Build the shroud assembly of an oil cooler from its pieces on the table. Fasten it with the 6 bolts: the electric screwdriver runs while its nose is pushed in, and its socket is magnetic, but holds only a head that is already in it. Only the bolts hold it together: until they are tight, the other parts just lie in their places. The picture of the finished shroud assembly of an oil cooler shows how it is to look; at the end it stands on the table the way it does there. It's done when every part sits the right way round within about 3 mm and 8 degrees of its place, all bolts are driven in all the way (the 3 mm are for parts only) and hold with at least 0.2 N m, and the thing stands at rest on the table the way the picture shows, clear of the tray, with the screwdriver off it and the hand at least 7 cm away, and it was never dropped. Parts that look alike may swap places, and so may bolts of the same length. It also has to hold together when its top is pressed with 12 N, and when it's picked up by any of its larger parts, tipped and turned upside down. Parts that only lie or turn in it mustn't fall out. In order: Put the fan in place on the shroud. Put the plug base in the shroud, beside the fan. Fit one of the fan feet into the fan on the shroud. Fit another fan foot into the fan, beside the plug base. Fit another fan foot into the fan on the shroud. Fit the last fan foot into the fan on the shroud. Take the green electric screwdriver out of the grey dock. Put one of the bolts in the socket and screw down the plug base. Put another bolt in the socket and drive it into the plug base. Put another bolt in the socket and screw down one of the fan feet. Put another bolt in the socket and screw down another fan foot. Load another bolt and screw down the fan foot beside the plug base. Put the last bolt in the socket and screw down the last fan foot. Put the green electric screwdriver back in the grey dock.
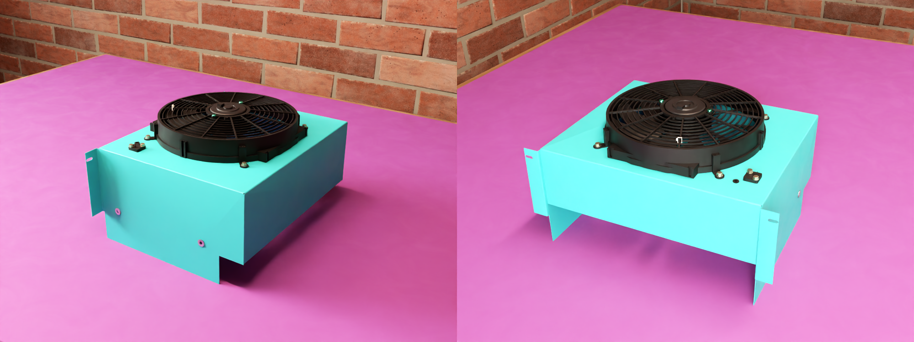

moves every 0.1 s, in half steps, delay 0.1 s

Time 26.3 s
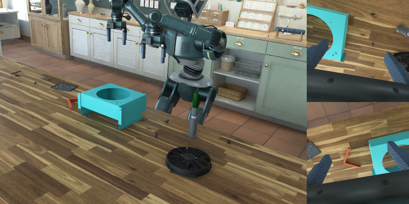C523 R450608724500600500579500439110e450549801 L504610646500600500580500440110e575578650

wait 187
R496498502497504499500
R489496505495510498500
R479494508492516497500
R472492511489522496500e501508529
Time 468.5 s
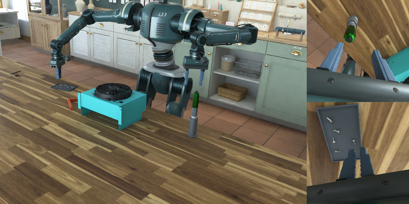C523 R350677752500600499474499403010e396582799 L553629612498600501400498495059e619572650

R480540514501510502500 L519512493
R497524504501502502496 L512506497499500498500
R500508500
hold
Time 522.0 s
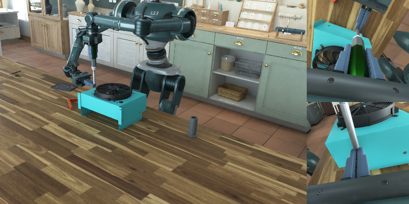C523 R422664690579519442440502420001e389612784 L421623691501600501549499587027e488570657

L499500498500490500500
L500500500500488500500
hold
hold
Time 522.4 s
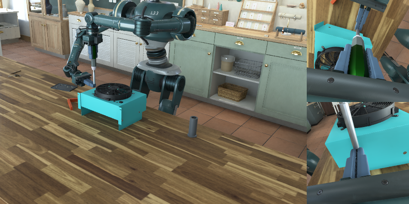C523 R422664690579519442441502420001e389612784 L421623691501600500553499585027e488570657

hold
Le500488500
hold
L500502500
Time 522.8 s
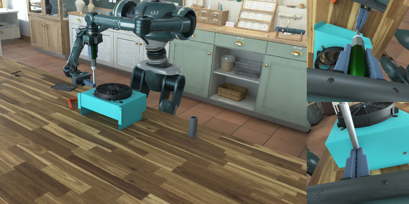C523 R422664690579519442441502420001e389611784 L421623691501600500553499585027e488569657

hold
hold
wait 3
L500498500
L500494500
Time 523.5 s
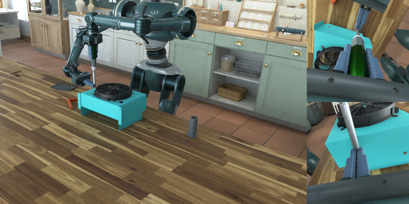C523 R422664690579519442441502420001e389611784 L421623691501600500553499585027e488569657

hold
hold
hold
hold
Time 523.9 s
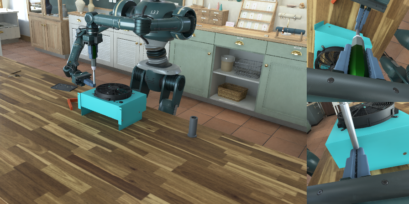C523 R422664690579519442441502420002e389611784 L421623691501600500553499585027e488569657

hold
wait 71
R500502500501500502514
R500502500501500502509
L500498500
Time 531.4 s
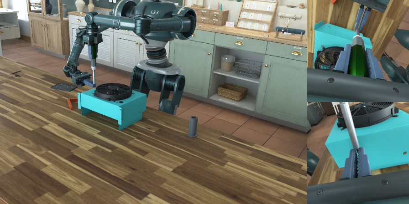C523 R422664690579519442441502420009e389611784 L421623691501600500553499585027e488569657

hold
hold
R498498501 L500496500
R493496504 L500490500
R490496507 L500486500
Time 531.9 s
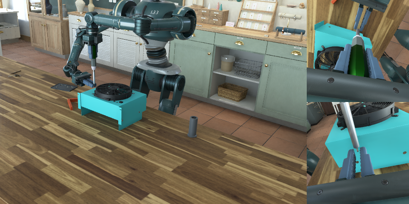C523 R421664690579519442441502420011e389611784 L421622691501600500553499585027e488569657

R482494513 L501476502
R474492519 L501460502
R461494535509502500500 L504440498500498500500
R450500553525506501500 L507422492500494500500
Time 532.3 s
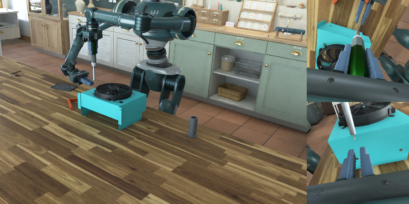C523 R417663692579519442440502420011e388609786 L421617691501600500553499585027e488566658

R444508567544510503500 L522426472500484500500
R444518576559516507500 L545454442500468500500
R447524579566522508500 L560480422500458500500
R448526581569526509500 L564494417500456500500
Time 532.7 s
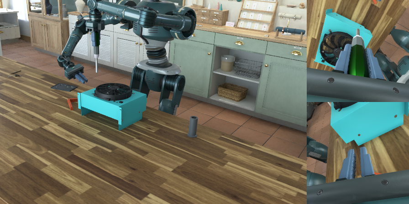C523 R404666709572543446432528432011e385598795 L428603682501600500537499593027e494559653

R447524584568530511503 L562498418500456500500
R445522583564536513500 L562498418499456498500
R446522584561540515496 L562498418499456498500
R448522585557544517500 L561498419500456500500
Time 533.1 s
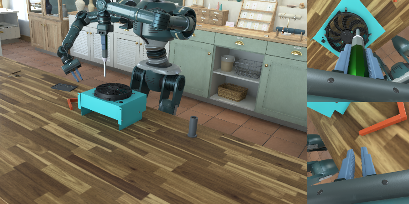C523 R392671728555573459416546471014e385586805 L442603664501600500504500600027e510559640

R448518585554548520500 L562498418500456500500
R446516584552550524500 L563496416500456500500
R445516583548552526500 L563498416500456500500
R446518584543554528500 L564500417499456498500
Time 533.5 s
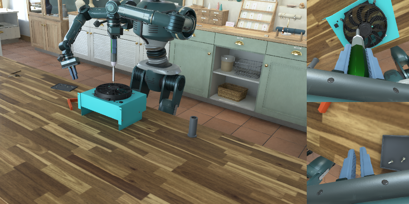C523 R380674747529593477408533520010e388578813 L456603645500600501470499595027e527560633

R447520584538552528500 L556516428499462498500
R452526579532550529503 L543540446500472500500
R464532558523538524503 L526554467500482500500
R482536527511518513496 L511550486
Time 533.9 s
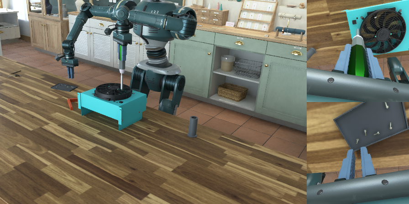C523 R370679765503600497420504559013e391574817 L467609631501600501446500584027e541563630

R495528507 L501532497
R498514501 L500514500
hold
hold
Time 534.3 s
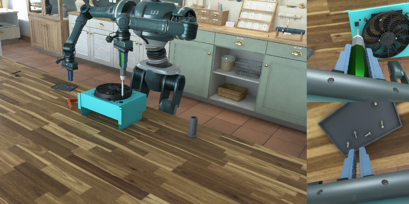C523 R368684767500600499422500563008e390576816 L468615630501600501445500584027e543567630

hold
hold
hold
hold
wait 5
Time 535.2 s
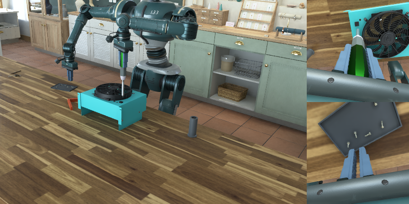C523 R368684767500600499422500563008e390576816 L468615630501600501445500584027e543567630

hold
hold
hold
hold
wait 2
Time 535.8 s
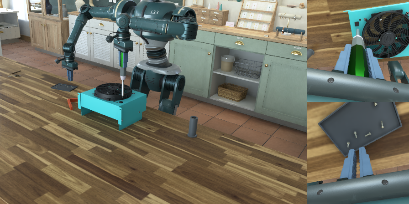C523 R368684767500600499422500563008e390576816 L468615630501600501445500584027e543567630

hold
hold
hold
hold
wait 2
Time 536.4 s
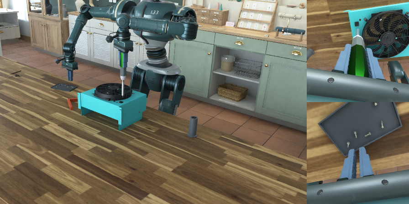C523 R368684767500600499422500563008e390576816 L468615630501600501445500584027e543567630

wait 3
L497500499
L496502497
L494506496
L493506495
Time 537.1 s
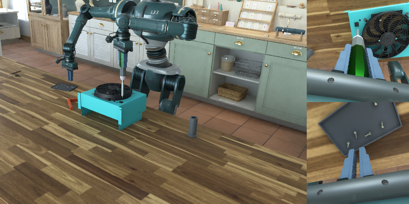C523 R368684767500600499422500563008e390576816 L467616630501600501445500584027e542567630

L493506495
L496506495
L496508497
L497508499
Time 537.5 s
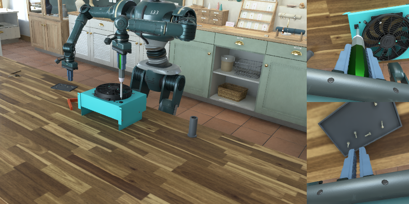C523 R368684767500600499422500563008e390576816 L466618629501600501445500584027e541568630

L497506499
L500504500
L500502500
L500502500
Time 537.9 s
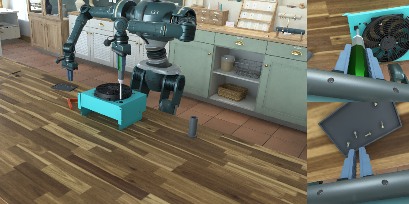C523 R368684767500600499422500563008e390576816 L465619628501600501445500584027e541569630

hold
L501502502
L501502502
L500502500
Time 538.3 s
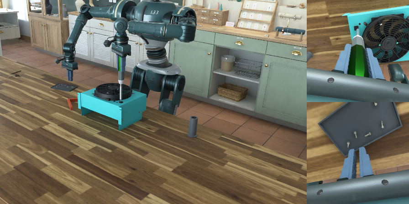C523 R368684767500600499422500563008e390576816 L465620628501600501445500584027e541569630

L500502500
L500502500
L500502500
hold
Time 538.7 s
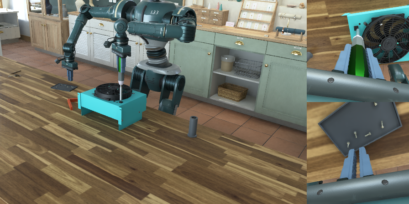C523 R368684767500600499422500563008e390576816 L465621628501600501445500584027e541570630

L500500500
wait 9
L500504500
L500508500
L500514500
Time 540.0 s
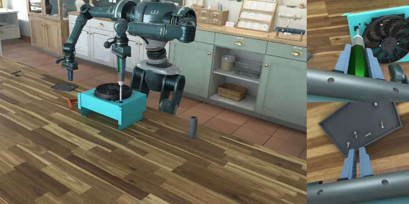C523 R368684767500600499422500563008e390576816 L465622628501600501445500584027e541570630

hold
L500514500
L500514500
hold
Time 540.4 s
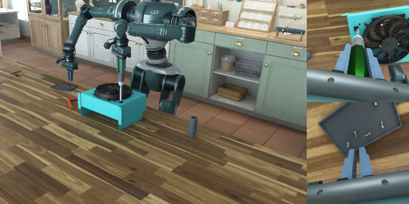C523 R368684767500600499422500563008e390576816 L465622628501600501445500584027e541570630

hold
L499514498
hold
L500512500
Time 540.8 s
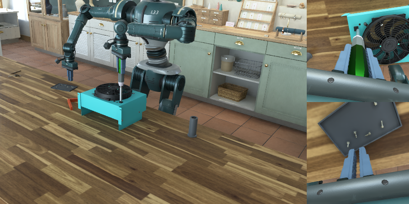C523 R368684767500600499422500563008e390576816 L465623628501600501445500584027e540570630

hold
R500500500 L500512500
hold
L500514500
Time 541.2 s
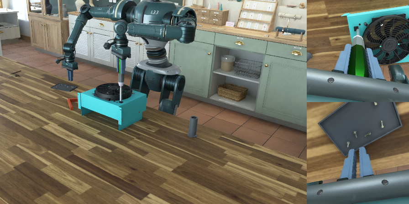C523 R368684767500600499422500563008e390576816 L465623628501600501445500584027e540571630

hold
hold
hold
hold
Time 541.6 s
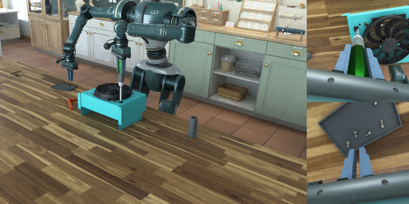C523 R368684767500600499422500563008e390576816 L465623628501600501445500584027e540571630

hold
hold
hold
hold
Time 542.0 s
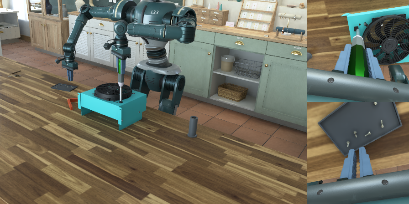C523 R368684767500600499422500563008e390576816 L465623628501600501445500584027e540571630

L500514500
hold
hold
hold
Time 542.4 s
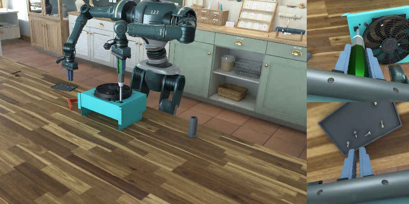C523 R368684767500600499422500563008e390576816 L465623628501600501445500584027e540571630

hold
hold
hold
L500514500
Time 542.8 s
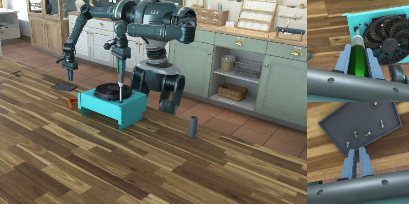C523 R368684767500600499422500563008e390576816 L465623628501600501445500584027e540571630

hold
hold
hold
hold
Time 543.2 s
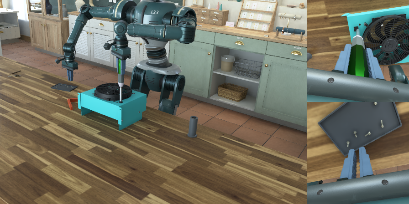C523 R368684767500600499422500563008e390576816 L465623628501600501445500584027e540571630

hold
Le498554501
Re501504502
hold
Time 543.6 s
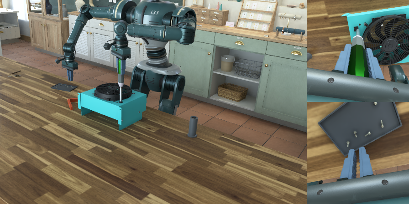C523 R368684767500600499422500563008e390577816 L465624628501600500445500584027e540575630

hold
hold
hold
hold
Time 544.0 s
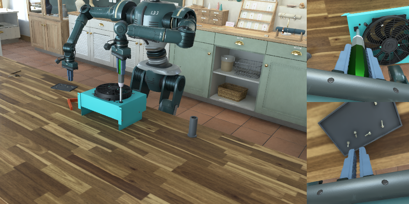C523 R368684767500600499422500563008e390577816 L465624628501600501444500583027e540576630

hold
hold
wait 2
Le501516502
hold
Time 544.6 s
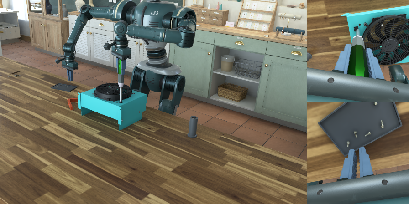C523 R368684767500600499422500563008e390577816 L465624628501600501445500584027e540576630

L499510498
L499496498
L498478501
L499466503
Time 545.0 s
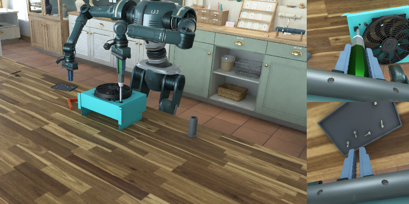C523 R368684767500600499422500563008e390576816 L465623628501600501445500584027e540577630

L501452502
L503454501
L499460498
L499478498
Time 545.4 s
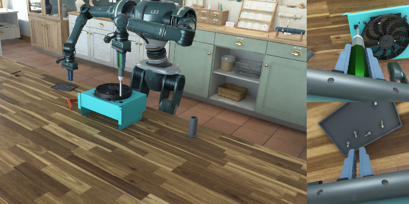C523 R368684767500600499422500563008e390576816 L465614629500600501445500584027e539573630

L500492500
hold
hold
hold
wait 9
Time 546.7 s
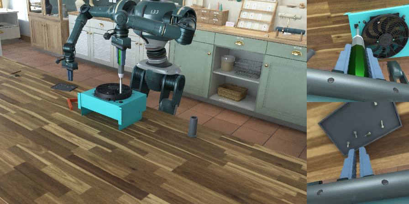C523 R368684767500600499422500563008e390576816 L465612628501600501445500584027e539572630

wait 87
R498506496500502500500
R492516488501504502500
R488526484
R488534488500504500500
R492536493
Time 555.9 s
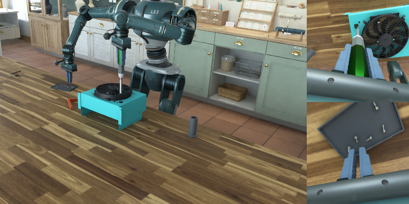C523 R367687765499600500423500564008e388579813 L465612628501600501445500584027e539572630

R498534496
R500526500
hold
R501502502
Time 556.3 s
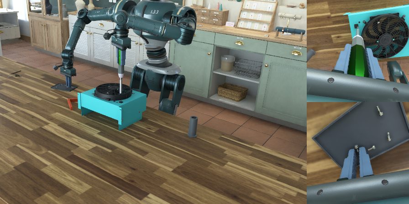C523 R366694764500600500424500565008e387584809 L465612628501600501445500584027e539572630

R501504502500500500492
hold
hold
hold
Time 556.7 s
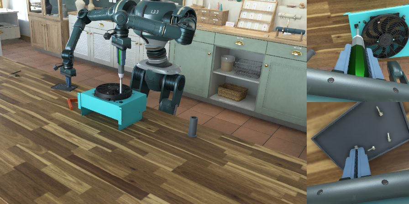C523 R366694764500600500424500565002e387584809 L465612628501600501445500584027e539572630

hold
hold
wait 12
R500498500 L498492501
R500480500 L498472501e498474501
